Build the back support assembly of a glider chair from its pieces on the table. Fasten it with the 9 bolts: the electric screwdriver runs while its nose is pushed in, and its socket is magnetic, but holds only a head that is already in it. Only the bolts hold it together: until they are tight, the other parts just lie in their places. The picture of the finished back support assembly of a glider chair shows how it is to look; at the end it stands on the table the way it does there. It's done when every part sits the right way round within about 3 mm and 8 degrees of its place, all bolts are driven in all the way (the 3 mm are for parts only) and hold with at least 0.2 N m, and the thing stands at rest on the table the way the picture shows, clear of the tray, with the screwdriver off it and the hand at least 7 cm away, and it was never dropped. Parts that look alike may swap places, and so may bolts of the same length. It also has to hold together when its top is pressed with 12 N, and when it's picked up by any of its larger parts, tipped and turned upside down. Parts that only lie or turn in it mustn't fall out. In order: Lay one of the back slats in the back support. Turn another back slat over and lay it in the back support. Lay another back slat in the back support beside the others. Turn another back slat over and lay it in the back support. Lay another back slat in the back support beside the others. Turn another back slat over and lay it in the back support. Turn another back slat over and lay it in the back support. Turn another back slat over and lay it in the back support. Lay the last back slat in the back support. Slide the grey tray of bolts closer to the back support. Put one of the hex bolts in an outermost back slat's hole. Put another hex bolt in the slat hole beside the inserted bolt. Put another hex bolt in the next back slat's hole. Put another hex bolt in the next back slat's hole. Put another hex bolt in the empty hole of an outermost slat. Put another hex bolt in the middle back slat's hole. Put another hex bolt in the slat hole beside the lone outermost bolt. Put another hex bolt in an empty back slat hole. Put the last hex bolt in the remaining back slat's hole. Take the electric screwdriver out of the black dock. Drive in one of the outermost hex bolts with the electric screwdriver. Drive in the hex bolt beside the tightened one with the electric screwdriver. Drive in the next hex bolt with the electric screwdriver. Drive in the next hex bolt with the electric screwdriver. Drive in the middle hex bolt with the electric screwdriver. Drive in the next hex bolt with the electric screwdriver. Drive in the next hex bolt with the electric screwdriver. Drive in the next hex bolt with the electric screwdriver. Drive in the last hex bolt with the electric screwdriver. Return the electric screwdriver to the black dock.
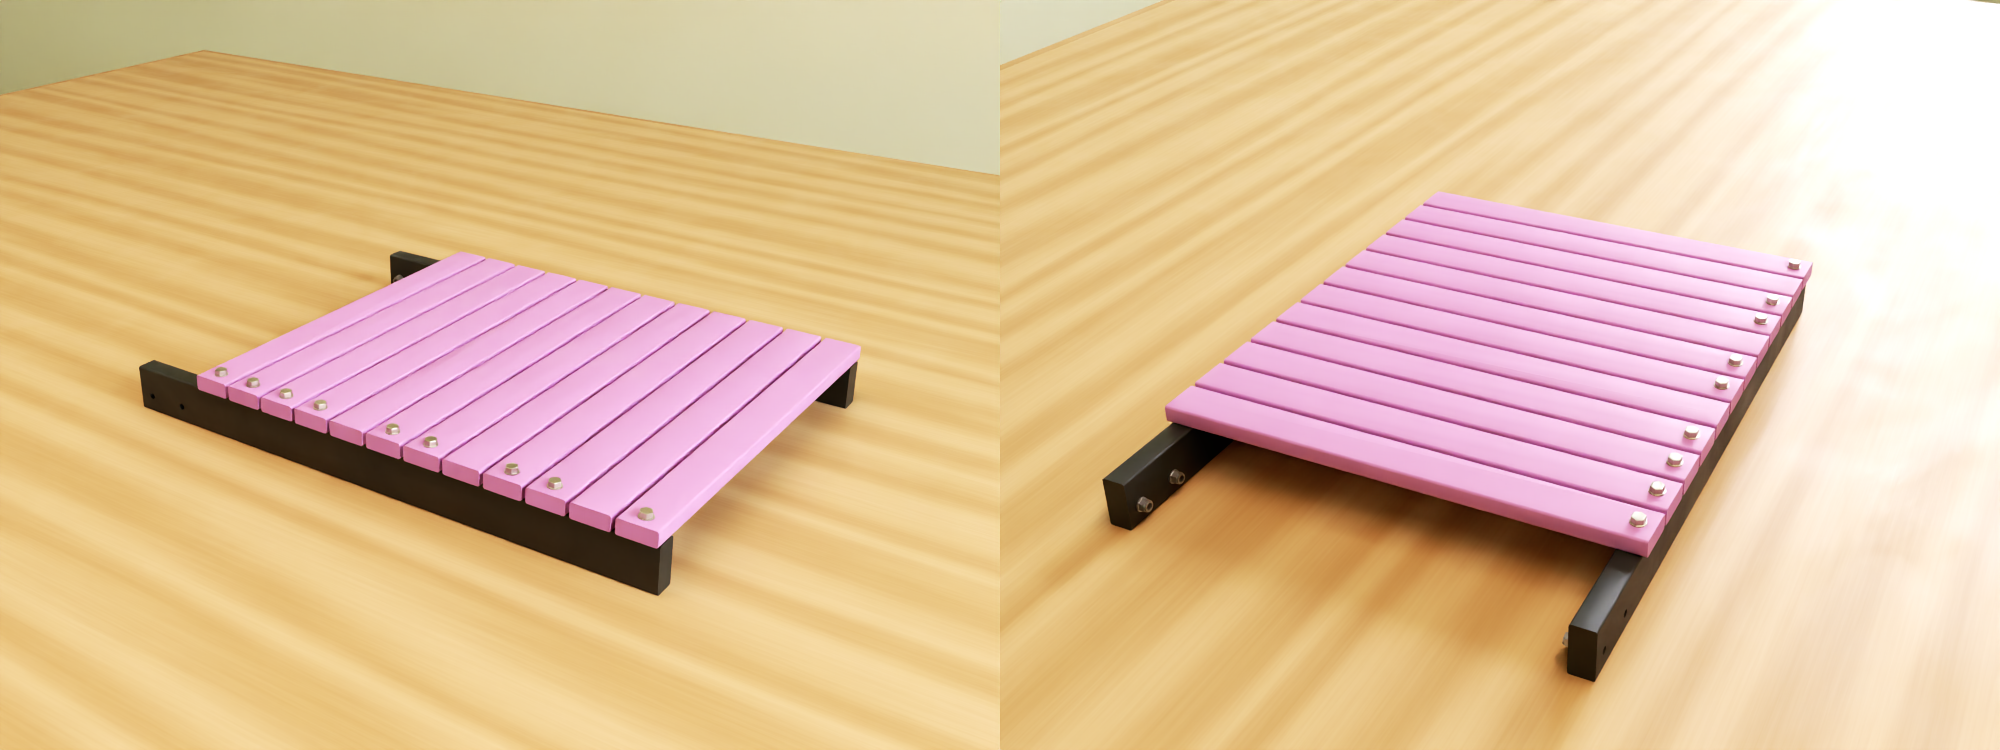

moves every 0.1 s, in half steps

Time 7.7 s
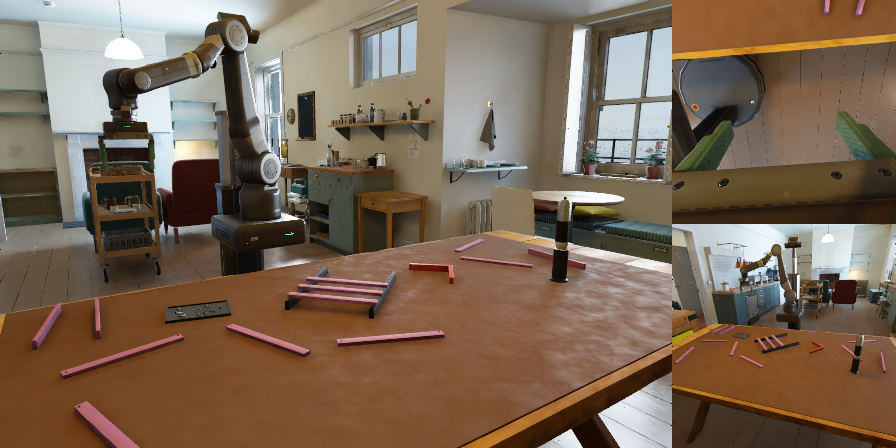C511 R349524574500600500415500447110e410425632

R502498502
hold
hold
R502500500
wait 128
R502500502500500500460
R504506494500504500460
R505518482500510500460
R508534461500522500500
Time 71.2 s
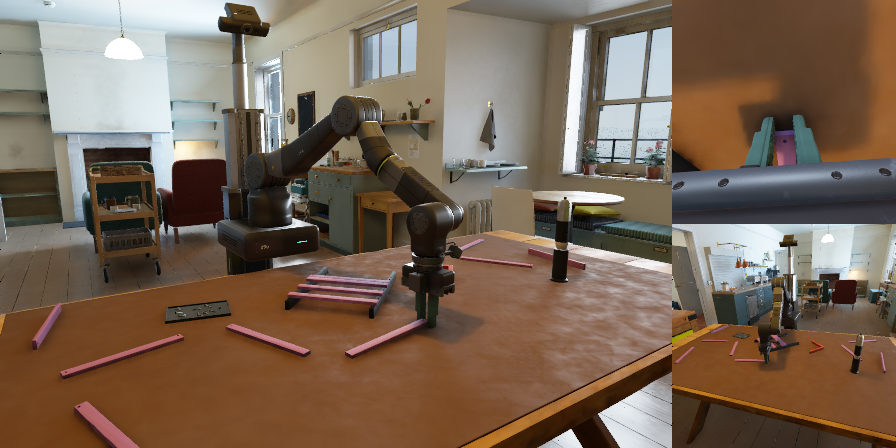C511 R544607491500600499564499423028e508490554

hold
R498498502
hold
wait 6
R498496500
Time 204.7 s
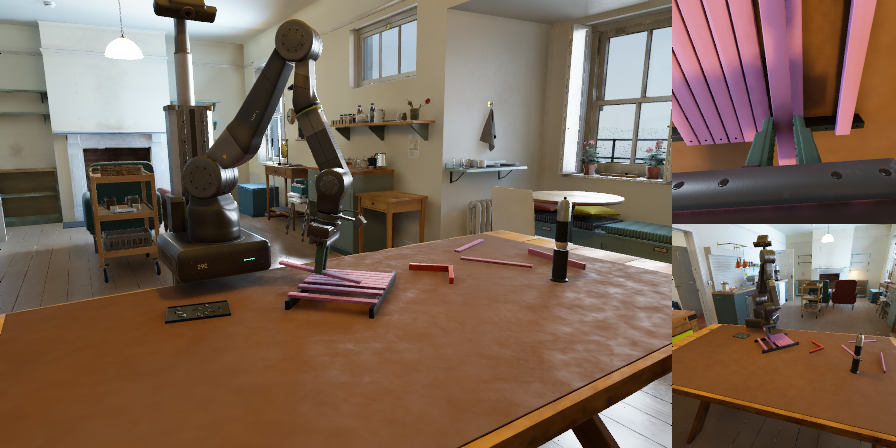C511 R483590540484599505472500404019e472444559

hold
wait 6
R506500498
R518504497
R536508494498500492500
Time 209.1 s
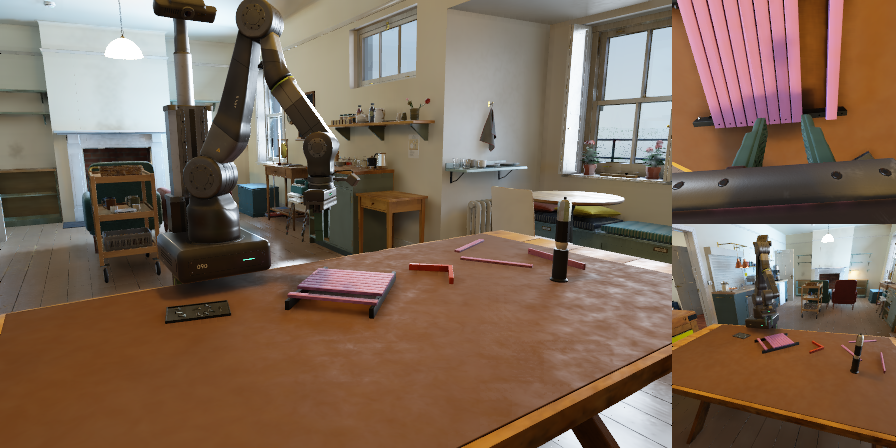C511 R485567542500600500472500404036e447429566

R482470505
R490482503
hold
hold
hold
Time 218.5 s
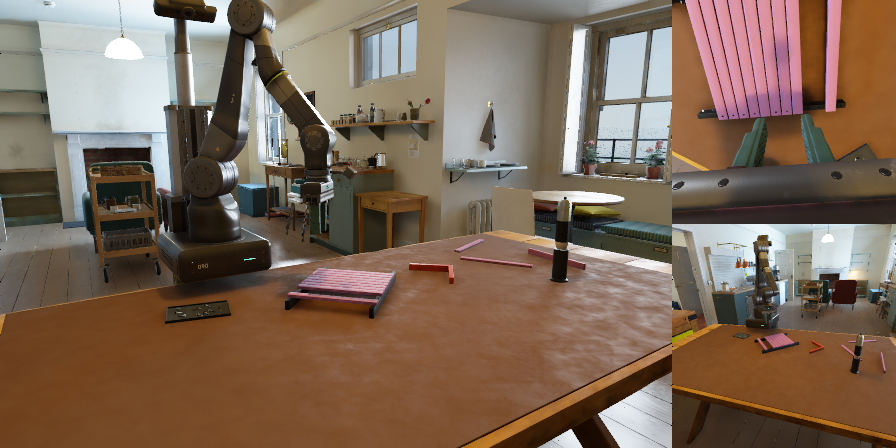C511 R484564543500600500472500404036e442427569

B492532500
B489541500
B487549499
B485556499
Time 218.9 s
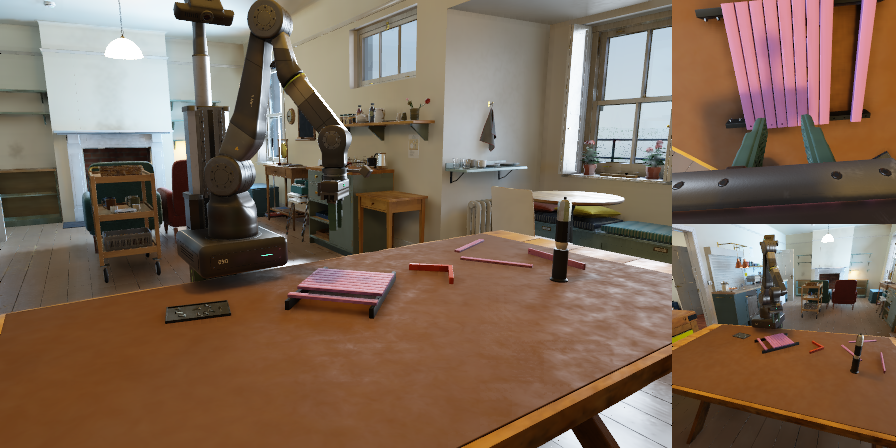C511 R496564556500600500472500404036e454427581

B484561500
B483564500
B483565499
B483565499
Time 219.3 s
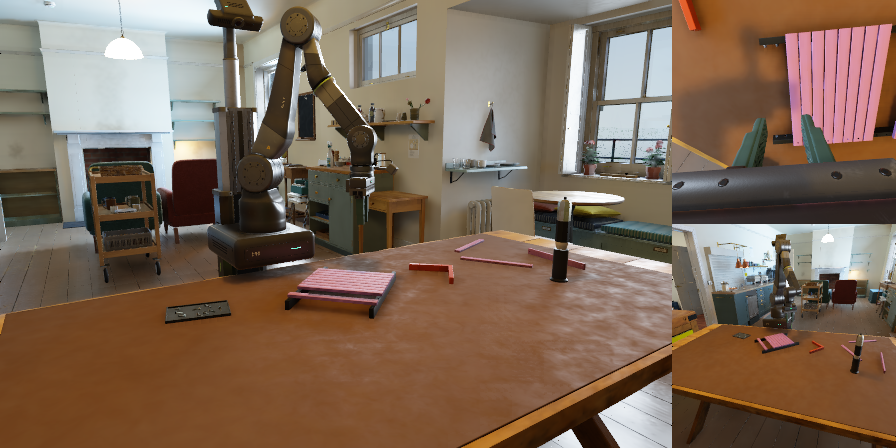C511 R515564576500600500472500404036e473427601

B484563500
B485559500
B486553500
B488545499
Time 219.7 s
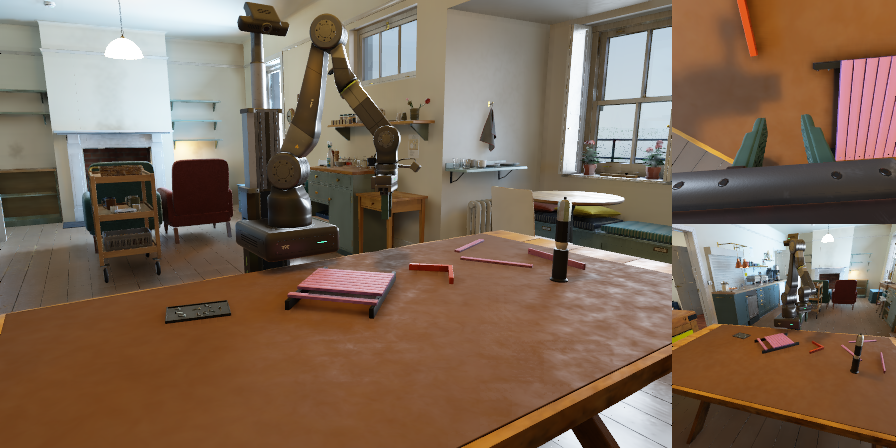C511 R534564595500600500472500404036e492427620

B490537499
B493527500
B495517500
hold
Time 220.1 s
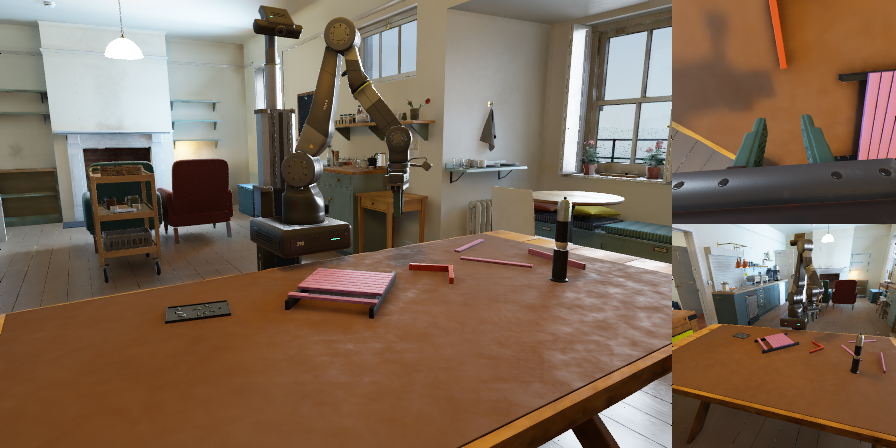C511 R543564604500600500471500404036e500427629

hold
hold
hold
hold
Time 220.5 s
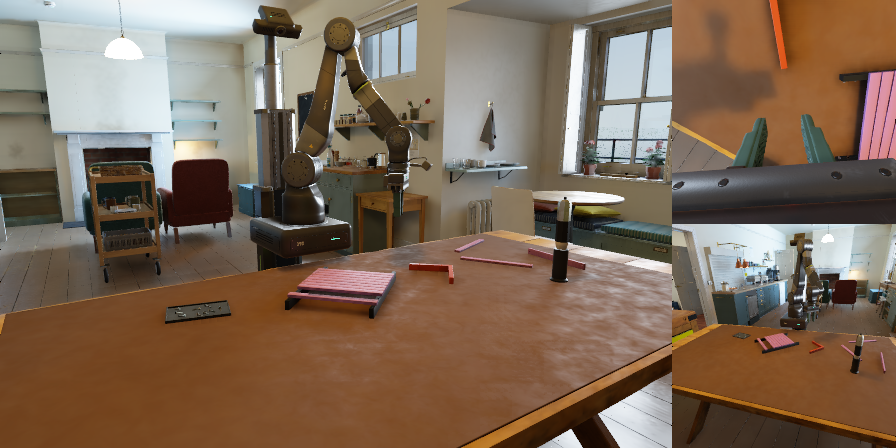C511 R543564604500600500471500404036e500427629

hold
hold
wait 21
R500500500500500500503
R510502503500496500500
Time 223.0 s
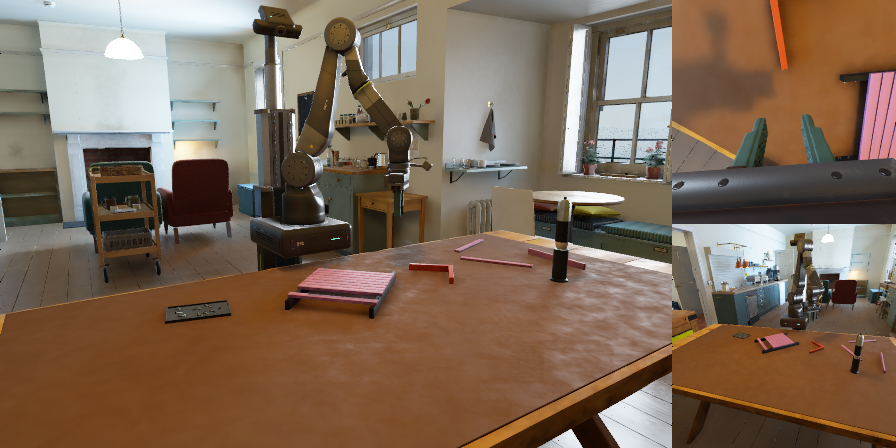C511 R543564604500600500472500404036e501427629

R526504506500492500500
R547508513500484500495
R567512522500476500500
R584514527500468500500
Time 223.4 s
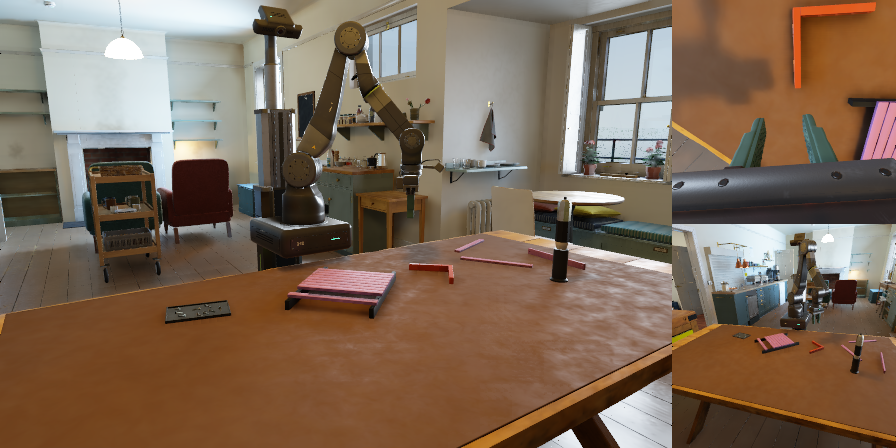C511 R555566608500600499485499401034e508429630

R596516528502464500505
R600516528502460498500
R600514528500458498500
R598512528500458498500
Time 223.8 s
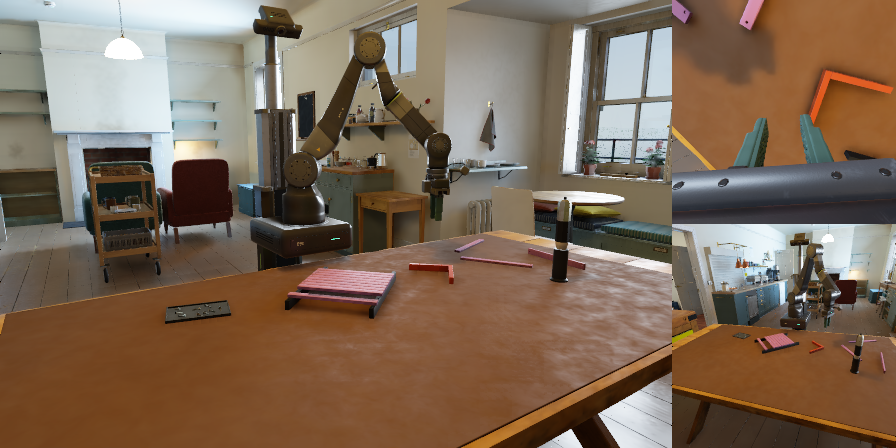C511 R577569614500600499515499401034e522436633

R598514526502460498500
R594516526502462500500
R588514527500464500500
R576512523500470498500
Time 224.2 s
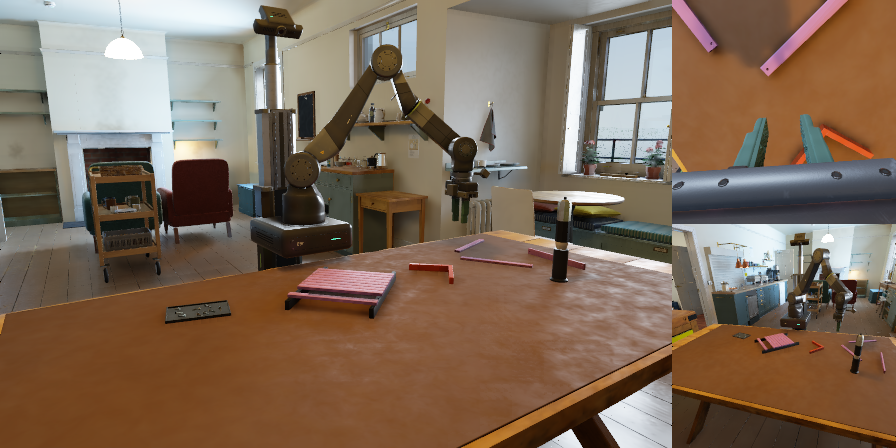C511 R597573620499600500542500409034e535445636

R561508516500478498500
R545506511500484498500
R531504508500490498500
R514500505
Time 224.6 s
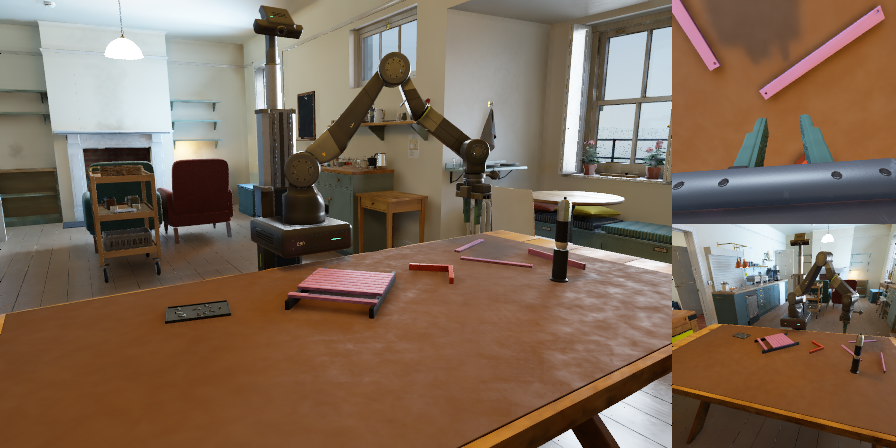C511 R606574622500600500551500414034e541451637

hold
R498498500
hold
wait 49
R498498500496494500500
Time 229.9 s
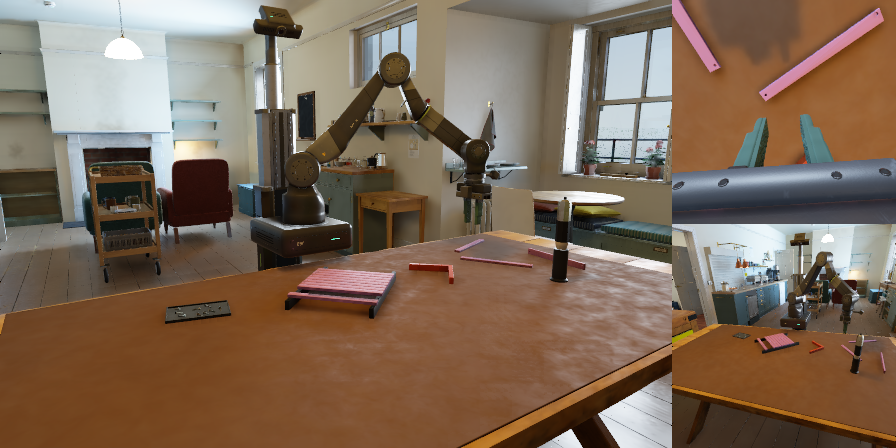C511 R606574622500600500551500414034e541451637

R496498498488488503500
R494496498478478503500
R492492498468470504500
R490488499460462506500
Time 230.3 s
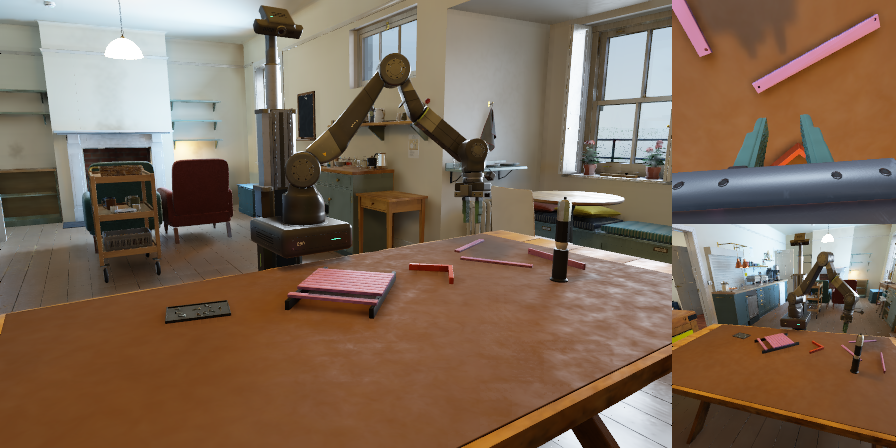C511 R605574622499599485564489424034e541451642

R490484497454456507500
R492484496454452507500
R494486498454450507500
R494490500454450507500
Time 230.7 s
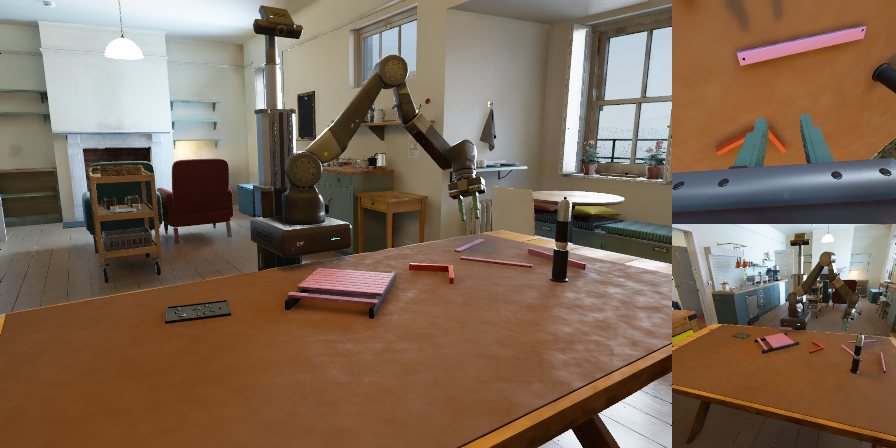C511 R604571622505588454586473457034e540451650

R494494500454448509500
R494498502458446509500
R496502504460446508500
R496510504463444510500
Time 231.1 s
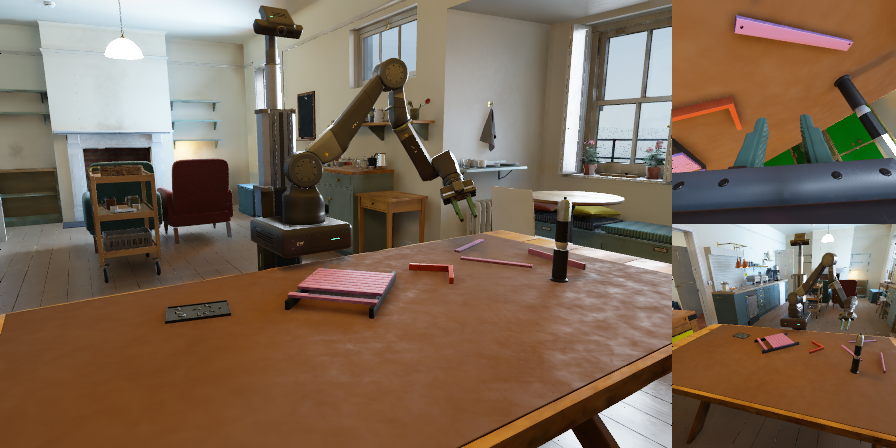C511 R603570623522571433596472502034e540453656

R498518506465442510500
R498528508469440512500
R497542510473440514500
R497558514479440513500
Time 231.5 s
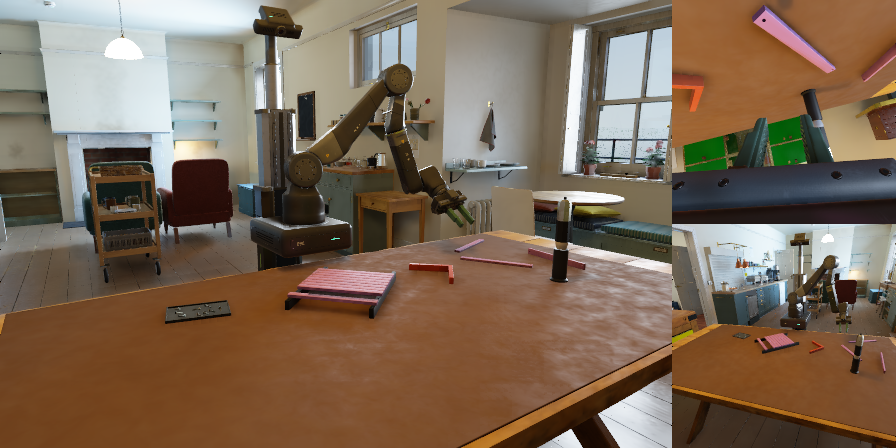C511 R602577625546558433587487548034e546458654

R497570518487440515500
R497576516493444514500
R499578510497452512500
R500570506501462510500
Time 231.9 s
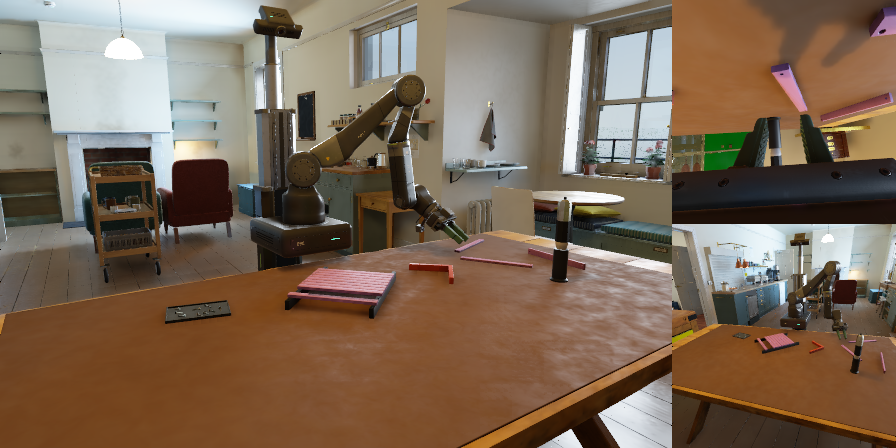C511 R602593628564559451561500579034e555468645

R500556504502472506500
R500540502504482504500
R500526502
R500518500
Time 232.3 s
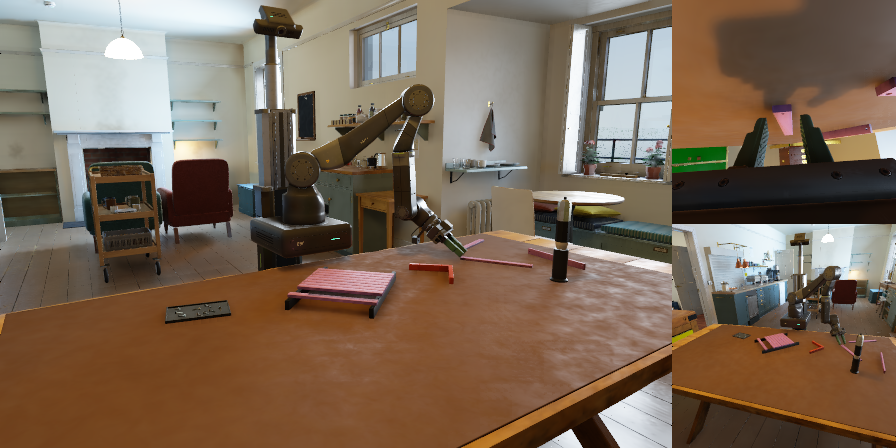C511 R602602629568562461549500587034e560475638

R500512500500500500487
R500508498
hold
hold
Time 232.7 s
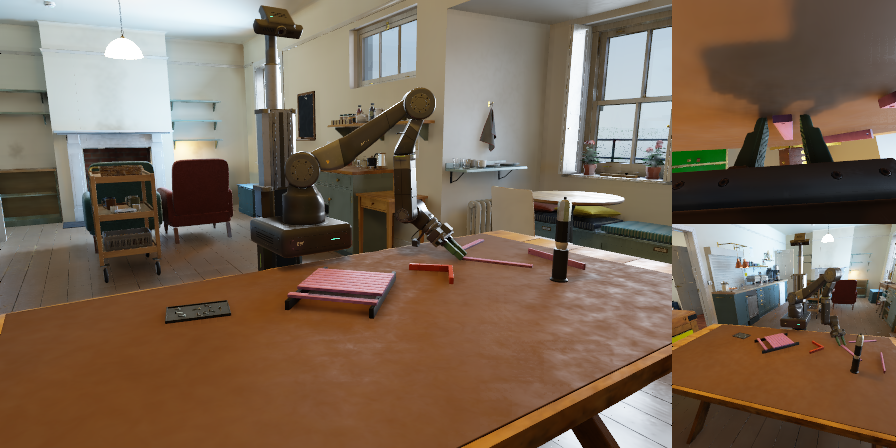C511 R602605629568562461549500587024e561478638

hold
R498498500
R498498500500500498494
hold
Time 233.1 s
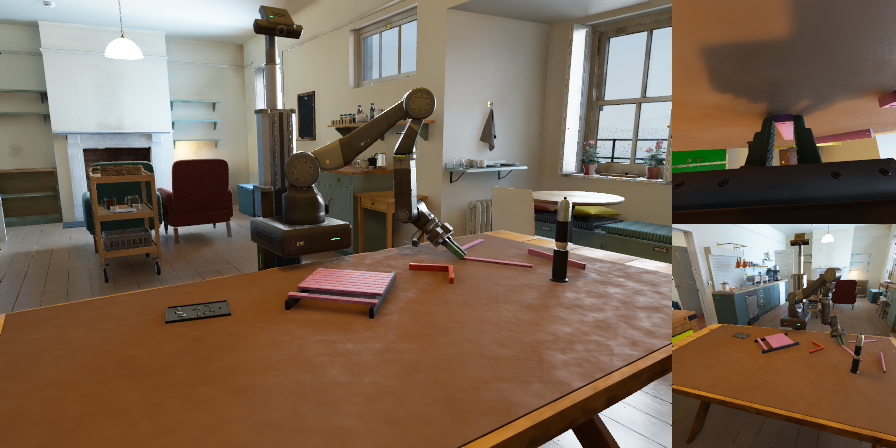C511 R602604629568562461550500587020e561478638

hold
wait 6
R500492500498500500500
R500480498496502500500
R502478498492510500500
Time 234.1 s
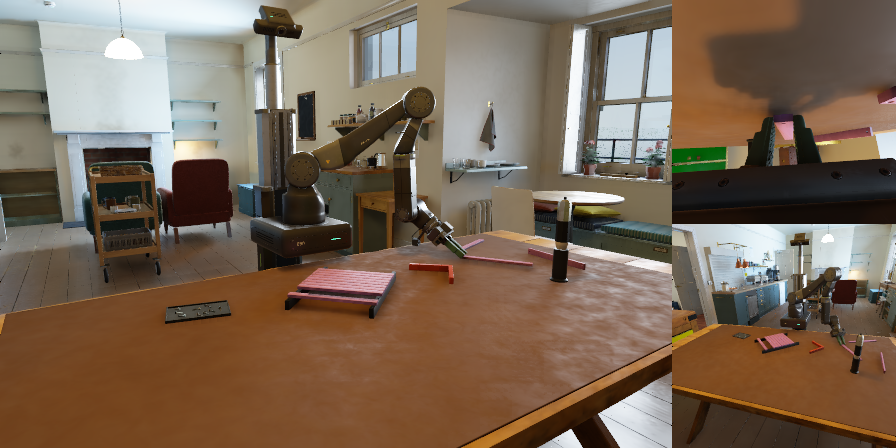C511 R602603629568561460550501587019e561476638

R506486496484518503500
R510492495478526507500
R510496493479534509500
R507496492483542509500
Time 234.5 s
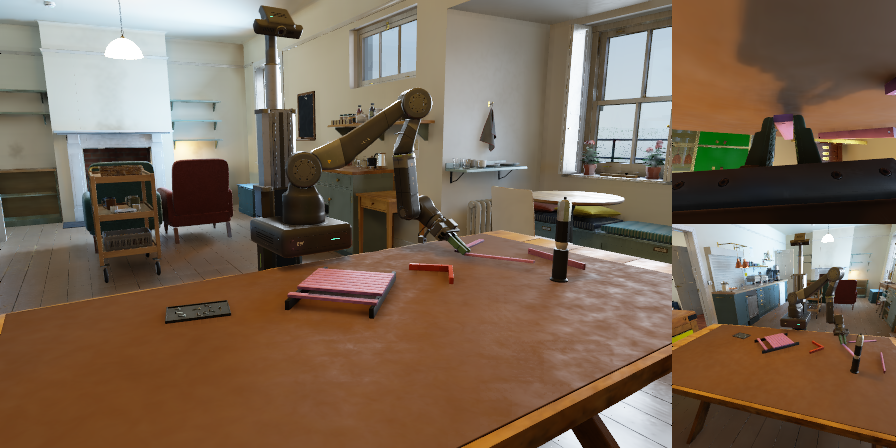C511 R605601628556558441564514575019e560477652

R507496490489546509500
R509490491496548508500
R509482491506548508500
R508470494514548505500
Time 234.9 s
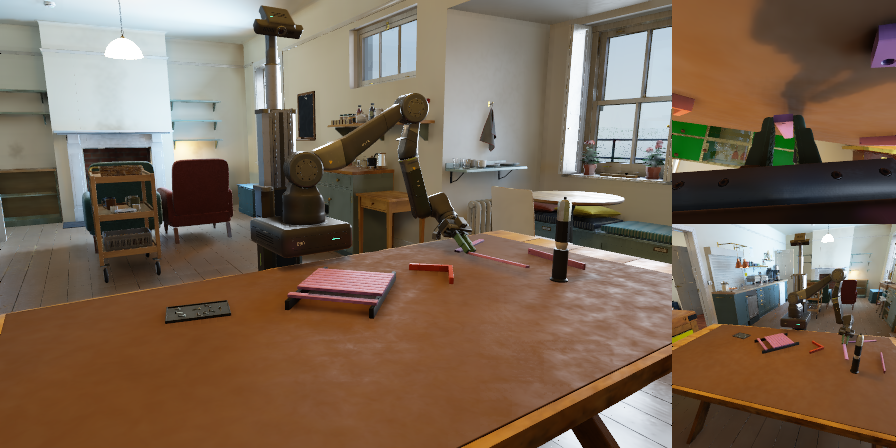C511 R607599626529559425584521549019e559479663

R508456494522546501500
R508444496528542498500
R508436494532538496500
R507432492534536496500
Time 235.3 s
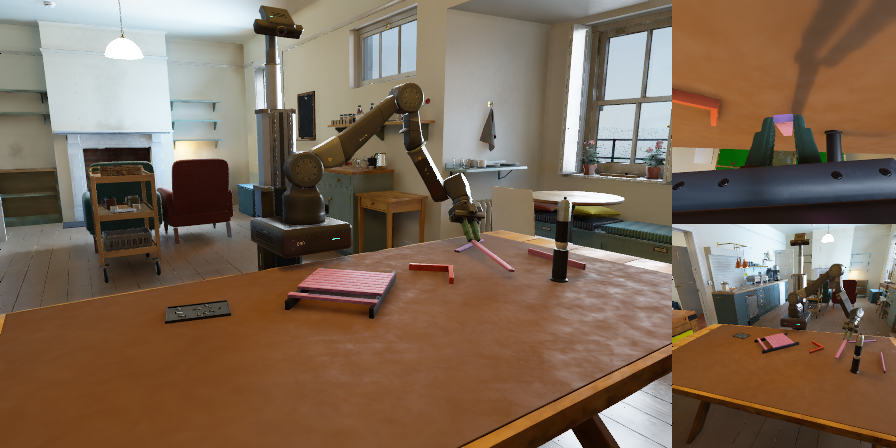C511 R609588625507573432596513524019e554470660

R506430492538534494500
R506430494540530494500
R506430496540528492500
R506434496542526491500
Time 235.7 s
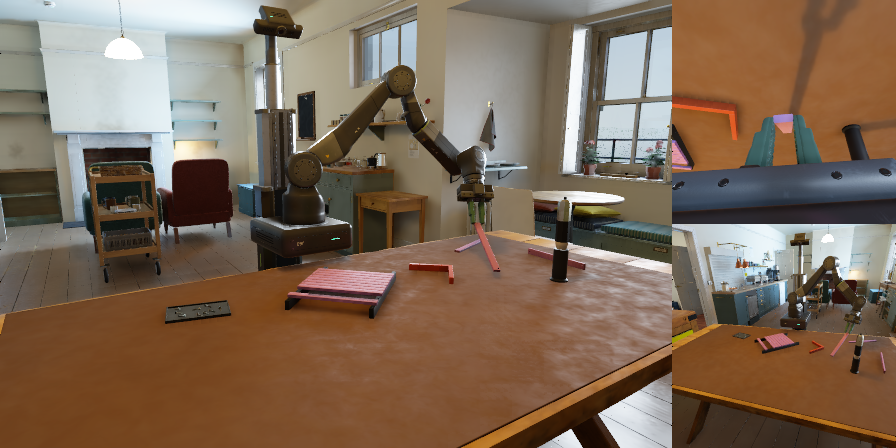C511 R611573623498590456600504504019e546457651

R506436494543524489500
R506440492545522489500
R508442494545520489500
R508448496545518487500
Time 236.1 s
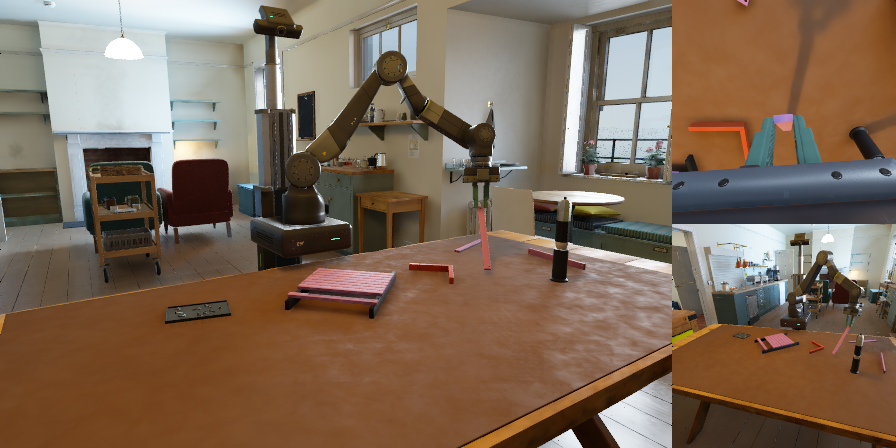C511 R612560622501599488599498487019e538448640

R506454498545516487500
R504462498545514487500
R506468498545514485500
R506474498547514485500
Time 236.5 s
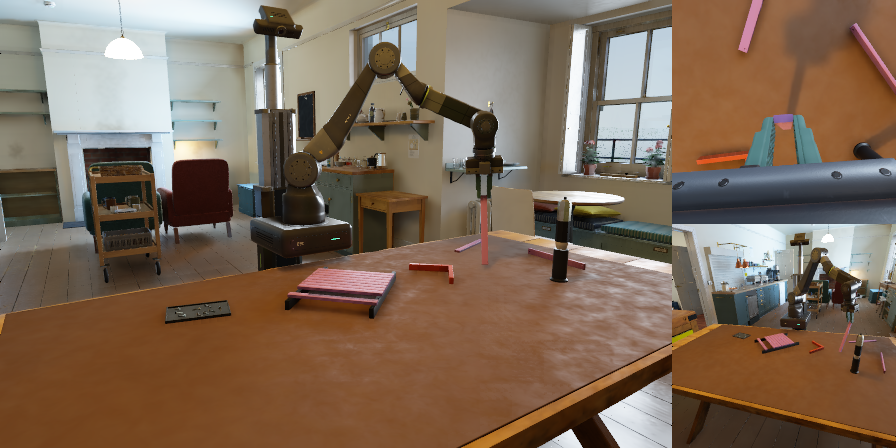C511 R614552621511597520597494475019e533444631

R506478498547514485500
R504488498547514483500
R504496500545516483500
R502510500545516485500
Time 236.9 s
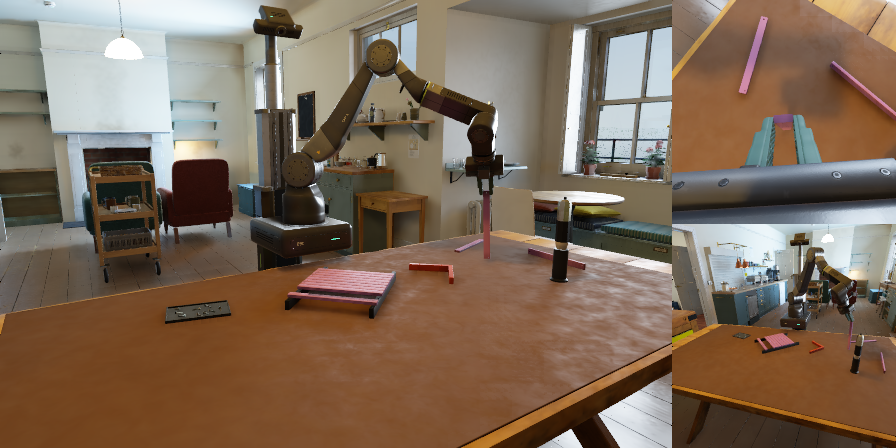C511 R616549621526583550592494462019e531444621

R502524500543516489500
R496530492538514492500
R487526481526512494500
R476524465
